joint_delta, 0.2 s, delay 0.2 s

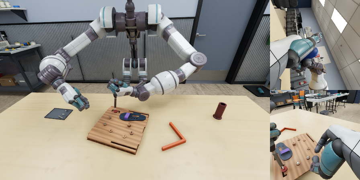R joints 66 51 -46 94 94 -52 4, 736 -184 141, -22 52 -82, 88 46 6, 2, tips 24 42 134, 27 75 135, 9 55 92. L joints 74 38 -88 100 59 41 105, 635 -95 253, -21 -82 53, -97 25 0, 0, tips 86 -117 98, 31 -42 89, 7 -41 73. Torso joints 468. Base. Camera 1233 127 550, -85 -9 -52, -8 100 -3

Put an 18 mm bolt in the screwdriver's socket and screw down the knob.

R525506451529393494460501t500500499i500500500m500500500 L498497495491492506504500t498499500i500499494m500496497 B500500500
